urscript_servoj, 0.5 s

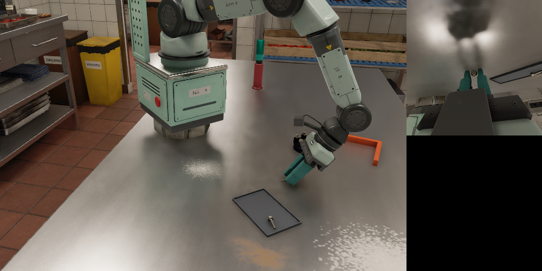R joints 77 70 12 86 -35 62 -8, 83 -451 778, -47 33 -82, -57 -82 0, 17. Camera -540 -1012 1318, 47 76 -46, 85 -53 0
servoj([1.3444, 1.2151, 0.2038, 1.4926, -0.6072, 1.0762, -0.1463])
rq_move(208)

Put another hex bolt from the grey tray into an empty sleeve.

servoj([1.3463, 1.1866, 0.2062, 1.5105, -0.6011, 1.0860, -0.1511])
rq_move(254)
